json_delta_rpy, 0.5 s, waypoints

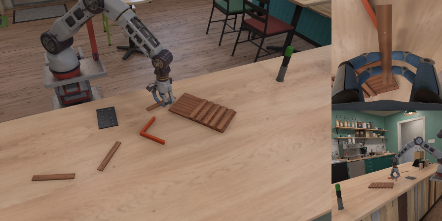R 782 421 65, 0 0 -100, -97 -23 0, 19, tips 18 -18 129, 18 16 130, -18 17 130, -18 -18 130. Base. Camera 1758 40 928, -70 28 -66, 38 93 0

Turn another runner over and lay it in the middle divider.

{"arm": {"position": {"x": 15.7, "y": 129.6, "z": -17.4}, "rotation": {"roll": 0.3, "pitch": -0.2, "yaw": 21.7}, "grip": 0.03, "thumb": {"thumb_x": 0.2, "thumb_y": 7.0, "thumb_z": -3.9}, "index": {"index_x": -1.0, "index_y": -11.0, "index_z": -6.0}, "middle": {"middle_x": -1.0, "middle_y": -12.0, "middle_z": -6.0}, "ring": {"ring_x": 0.0, "ring_y": 13.0, "ring_z": -7.0}}}
